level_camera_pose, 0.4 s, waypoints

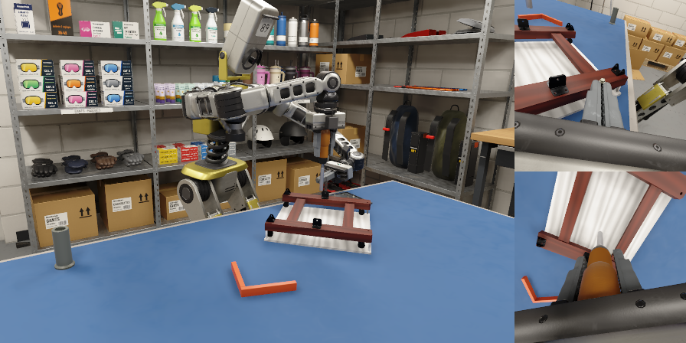R 206 252 1153, 0 100 0, 93 0 38, 35. L 240 407 1380, -77 21 -60, -61 0 79, 2. Base. Camera 507, 0 26 96, 100 -1 0
R551563538500600500593500538035 L560602595423521440439500579002 B500500500

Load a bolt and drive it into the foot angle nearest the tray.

R558563578501600500583499555000 L560601595423521440439500579000
